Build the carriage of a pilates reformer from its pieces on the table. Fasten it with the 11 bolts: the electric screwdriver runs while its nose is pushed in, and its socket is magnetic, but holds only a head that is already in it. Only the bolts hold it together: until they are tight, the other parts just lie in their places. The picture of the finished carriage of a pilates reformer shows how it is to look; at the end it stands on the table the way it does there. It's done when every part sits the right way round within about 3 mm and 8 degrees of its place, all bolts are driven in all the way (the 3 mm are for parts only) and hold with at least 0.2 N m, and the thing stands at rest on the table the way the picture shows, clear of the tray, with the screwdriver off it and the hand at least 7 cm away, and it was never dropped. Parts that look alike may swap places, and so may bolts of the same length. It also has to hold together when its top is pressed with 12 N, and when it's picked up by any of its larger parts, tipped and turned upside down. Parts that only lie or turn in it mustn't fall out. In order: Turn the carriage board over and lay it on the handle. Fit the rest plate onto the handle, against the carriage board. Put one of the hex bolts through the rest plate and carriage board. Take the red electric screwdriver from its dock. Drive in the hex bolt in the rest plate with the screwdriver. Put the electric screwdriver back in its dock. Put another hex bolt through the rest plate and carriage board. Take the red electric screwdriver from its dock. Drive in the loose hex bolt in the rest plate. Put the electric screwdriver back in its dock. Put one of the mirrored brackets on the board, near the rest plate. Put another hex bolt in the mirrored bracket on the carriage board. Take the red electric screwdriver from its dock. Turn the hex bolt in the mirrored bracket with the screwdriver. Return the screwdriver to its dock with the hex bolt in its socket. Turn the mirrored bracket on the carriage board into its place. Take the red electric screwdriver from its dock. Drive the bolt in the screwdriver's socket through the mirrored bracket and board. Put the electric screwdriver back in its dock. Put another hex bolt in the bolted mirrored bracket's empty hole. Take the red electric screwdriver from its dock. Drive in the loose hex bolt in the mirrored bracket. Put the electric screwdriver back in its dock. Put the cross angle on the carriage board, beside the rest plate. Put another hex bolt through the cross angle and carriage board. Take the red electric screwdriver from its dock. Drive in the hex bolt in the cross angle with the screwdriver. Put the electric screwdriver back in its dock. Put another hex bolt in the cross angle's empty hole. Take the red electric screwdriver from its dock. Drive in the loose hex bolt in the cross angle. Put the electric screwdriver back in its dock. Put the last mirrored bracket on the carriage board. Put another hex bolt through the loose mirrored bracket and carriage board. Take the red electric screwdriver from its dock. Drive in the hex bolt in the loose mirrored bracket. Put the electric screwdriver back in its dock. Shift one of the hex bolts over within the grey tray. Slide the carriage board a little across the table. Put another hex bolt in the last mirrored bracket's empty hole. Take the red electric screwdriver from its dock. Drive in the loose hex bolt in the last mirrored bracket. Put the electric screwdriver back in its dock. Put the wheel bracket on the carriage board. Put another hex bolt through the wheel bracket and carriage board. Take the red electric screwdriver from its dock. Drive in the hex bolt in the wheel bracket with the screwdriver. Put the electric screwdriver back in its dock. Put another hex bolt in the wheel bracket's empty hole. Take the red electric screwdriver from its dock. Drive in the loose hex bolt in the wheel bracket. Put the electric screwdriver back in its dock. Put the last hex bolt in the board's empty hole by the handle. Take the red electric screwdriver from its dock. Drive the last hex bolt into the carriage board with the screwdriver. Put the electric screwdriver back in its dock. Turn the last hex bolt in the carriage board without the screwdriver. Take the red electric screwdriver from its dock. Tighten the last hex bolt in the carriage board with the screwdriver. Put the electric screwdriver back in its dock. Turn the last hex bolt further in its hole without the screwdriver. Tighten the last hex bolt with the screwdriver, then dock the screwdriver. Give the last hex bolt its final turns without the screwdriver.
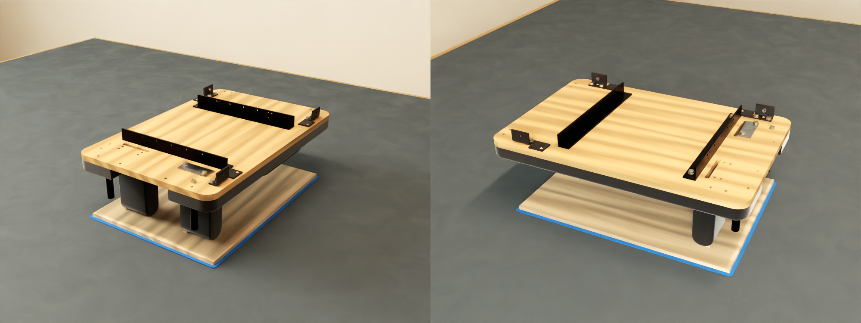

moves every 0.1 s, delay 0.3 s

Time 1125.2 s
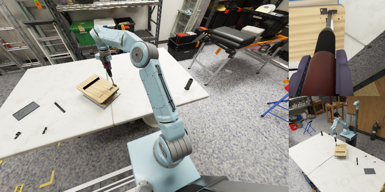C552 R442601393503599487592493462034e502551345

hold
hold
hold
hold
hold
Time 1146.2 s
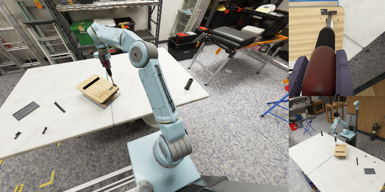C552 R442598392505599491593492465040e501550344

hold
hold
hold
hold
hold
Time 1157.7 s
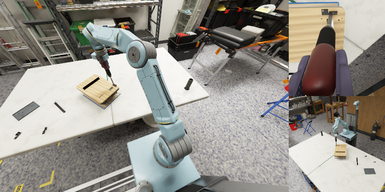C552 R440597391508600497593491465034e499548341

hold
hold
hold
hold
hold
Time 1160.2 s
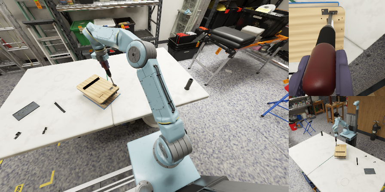C552 R440597390508600497593491464034e499548341

R502502500
R502501500500500502500
R501501500
hold
hold
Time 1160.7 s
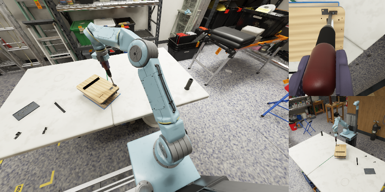C552 R441597390507600497593493465034e501547341

hold
hold
hold
hold
hold
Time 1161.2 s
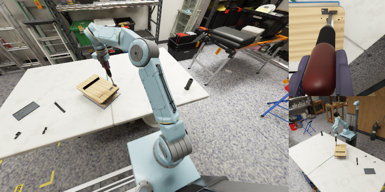C552 R441597390506600497593493465034e502547341

hold
hold
hold
R500502501
hold
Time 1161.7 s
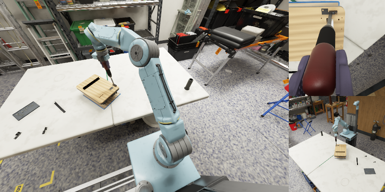C552 R441597390506600497593493464034e502547341

hold
R499501500
hold
hold
hold
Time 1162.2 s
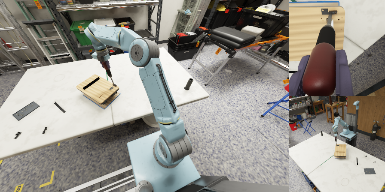C552 R441597390506600497593493465034e502547341

hold
hold
R501502500501499501500
R502502500
R502501500501500502500
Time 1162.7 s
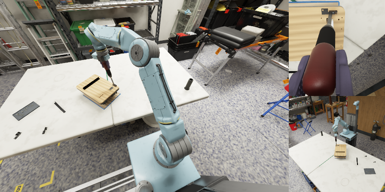C552 R441597390506600497593493464034e502546341

R501501501
hold
hold
hold
hold
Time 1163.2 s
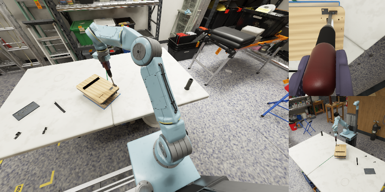C552 R442597390504600498593495465034e504545340

hold
hold
hold
hold
hold
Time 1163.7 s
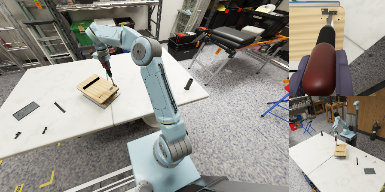C552 R442597390504600498593495464034e504545340

hold
R501501500
R501502500501500502500
R502501500
R502501500
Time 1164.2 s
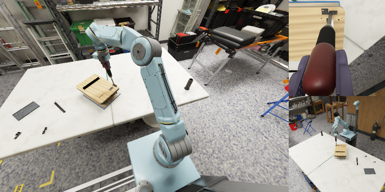C552 R442597390504600498593495465034e504545340

R501501500501499502500
hold
R500501501500500501500
hold
hold
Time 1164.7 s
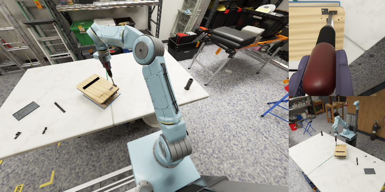C552 R443597389502600499594497465034e506544340

hold
hold
hold
R500502501
hold
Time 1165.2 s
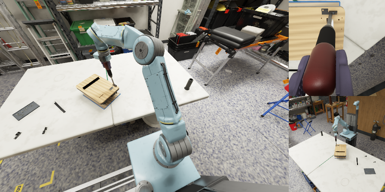C552 R443597389502600498593497464034e506544340

R499501501
hold
hold
hold
hold
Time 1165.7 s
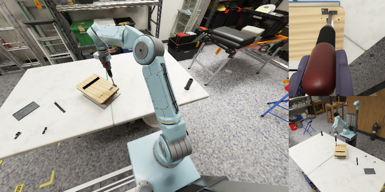C552 R443597389502600498593497464034e506544340

R499502500
R500501500
R500501501
hold
hold
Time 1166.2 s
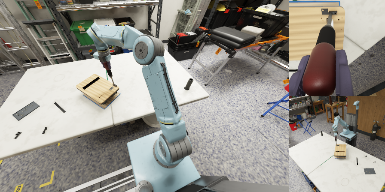C552 R443598389502600498593497464034e506544340

hold
hold
hold
hold
hold
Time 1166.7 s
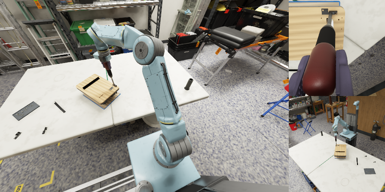C552 R443597389502600498593497464034e506544340

hold
hold
hold
hold
hold
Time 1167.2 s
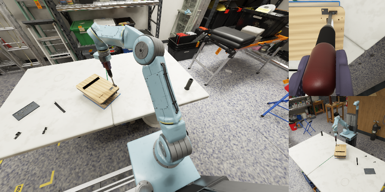C552 R443597389502600498593497464034e506544340

hold
hold
hold
hold
hold
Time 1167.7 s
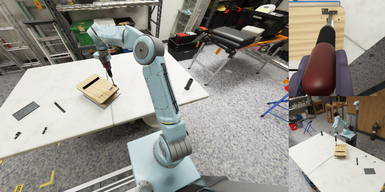C552 R443597389502600498593497464034e506544340

hold
hold
hold
hold
hold
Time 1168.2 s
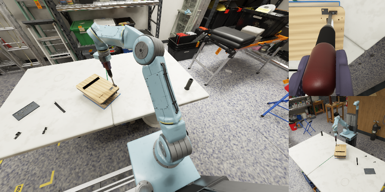C552 R443597389502600498593497464034e506544340

hold
hold
hold
hold
hold
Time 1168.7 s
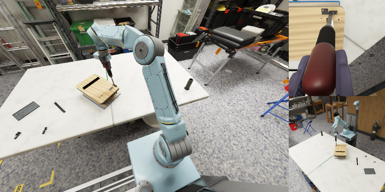C552 R443597389502600498593497464034e506544340

hold
hold
hold
hold
hold
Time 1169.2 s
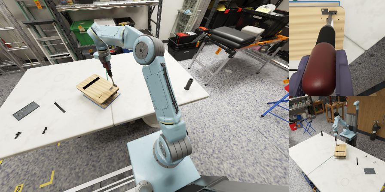C552 R443597389502600498593497464034e506544340

hold
hold
hold
hold
hold
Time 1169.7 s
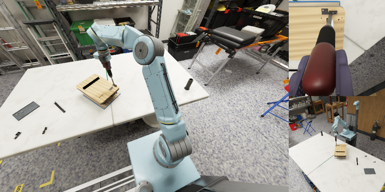C552 R443597389502600498593497464034e506544340

hold
hold
hold
hold
hold
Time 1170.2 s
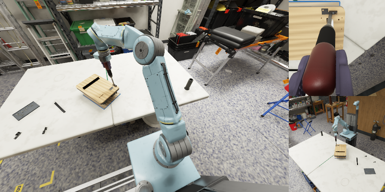C552 R443597389502600498593497464034e506544340

R498501501500500499500
R497500502
R497501502500499499500
R497501502500499498500
R496501503500500498500
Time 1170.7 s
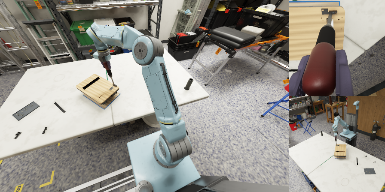C552 R443597389503600498593496464034e506544340

R496501503499500498500
R496501502499500498500
R497501501500500498500
R498501501
hold
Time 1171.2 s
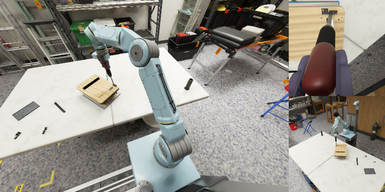C552 R441597390506600496593493465034e502547341

hold
hold
hold
hold
hold
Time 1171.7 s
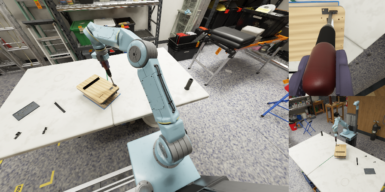C552 R441597390507600496593492464034e500548341

hold
hold
hold
hold
hold
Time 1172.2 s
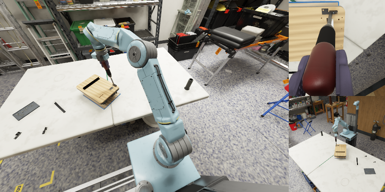C552 R441597390508600496593492465034e500548341

hold
hold
hold
hold
hold
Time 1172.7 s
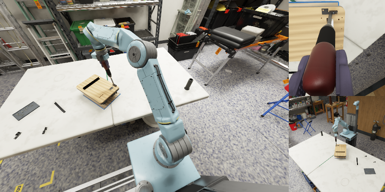C552 R441597390508600496593491465034e500548341

R499502501
R499501500
R499501500
hold
hold
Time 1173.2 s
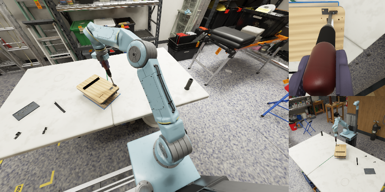C552 R441597391507600496593492464034e500548341

hold
hold
hold
hold
hold
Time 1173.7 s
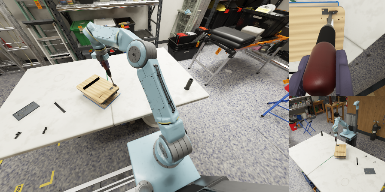C552 R441597390508600496593491465034e500548341

hold
hold
hold
hold
hold
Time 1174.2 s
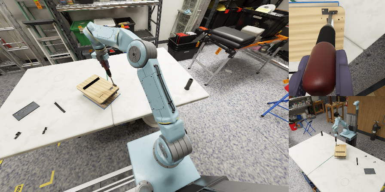C552 R440597390508600496593491465034e500548341

hold
hold
hold
hold
hold
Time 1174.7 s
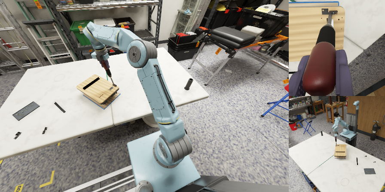C552 R441597390507600496593492464034e500548341

hold
hold
hold
hold
hold
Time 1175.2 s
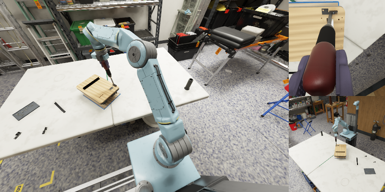C552 R440597390508600496593491465034e500548341

hold
hold
hold
hold
R500502501
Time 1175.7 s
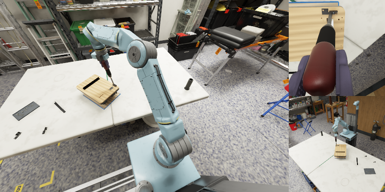C552 R440597390508600496593491465034e500548341

hold
hold
hold
hold
R499501499
